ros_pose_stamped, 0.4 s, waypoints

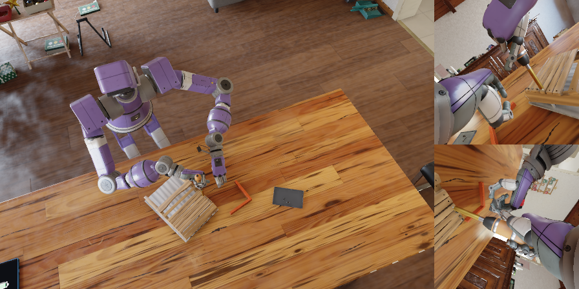R 592 56 966, 92 -9 -37, 8 100 -5, 0, tips 66 96 78, 21 31 75, 5 28 62, -11 27 53. L 556 154 867, 41 -19 -89, -81 38 -45, 3, tips 17 -34 106, 18 -60 108, 6 -43 74, -10 -40 66. Base. Camera 1215 -187 2397, -47 26 -84, 57 82 -7
right_pose: {position: {x: 0.5921, y: 0.0565, z: 0.9663}, orientation: {x: 0.017, y: 0.828, z: -0.044, w: 0.559}}
right_gripper: {position: 0.0000}
right_thumb: {thumb_x: 0.0659, thumb_y: 0.0957, thumb_z: 0.0784}
right_index: {index_x: 0.0213, index_y: 0.0315, index_z: 0.0748}
right_middle: {middle_x: 0.0051, middle_y: 0.0282, middle_z: 0.0618}
right_ring: {ring_x: -0.0113, ring_y: 0.0272, ring_z: 0.0527}
left_pose: {position: {x: 0.5559, y: 0.1542, z: 0.8665}, orientation: {x: -0.521, y: 0.822, z: -0.195, w: 0.126}}
left_gripper: {position: 0.0026}
left_thumb: {thumb_x: 0.0172, thumb_y: -0.0341, thumb_z: 0.1062}
left_index: {index_x: 0.0181, index_y: -0.0601, index_z: 0.1079}
left_middle: {middle_x: 0.0065, middle_y: -0.0433, middle_z: 0.0737}
left_ring: {ring_x: -0.0099, ring_y: -0.0399, ring_z: 0.0656}
base: {forward: 0.0000, left: 0.0000, turn_left: 0.000}

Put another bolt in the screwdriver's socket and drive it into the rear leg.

right_pose: {position: {x: 0.5921, y: 0.0565, z: 0.9622}, orientation: {x: 0.016, y: 0.829, z: -0.044, w: 0.557}}
right_thumb: {thumb_x: 0.0644, thumb_y: 0.0955, thumb_z: 0.0799}
right_index: {index_x: 0.0209, index_y: 0.0315, index_z: 0.0694}
right_middle: {middle_x: 0.0057, middle_y: 0.0302, middle_z: 0.0591}
right_ring: {ring_x: -0.0115, ring_y: 0.0297, ring_z: 0.0502}
left_pose: {position: {x: 0.5558, y: 0.1542, z: 0.8666}, orientation: {x: -0.521, y: 0.822, z: -0.195, w: 0.126}}
left_gripper: {position: 0.0031}
left_thumb: {thumb_x: 0.0176, thumb_y: -0.0334, thumb_z: 0.1062}
left_index: {index_x: 0.0181, index_y: -0.0600, index_z: 0.1078}
left_middle: {middle_x: 0.0065, middle_y: -0.0434, middle_z: 0.0740}
left_ring: {ring_x: -0.0099, ring_y: -0.0400, ring_z: 0.0651}
base: {forward: -0.0001, left: -0.0001, turn_left: 0.000}
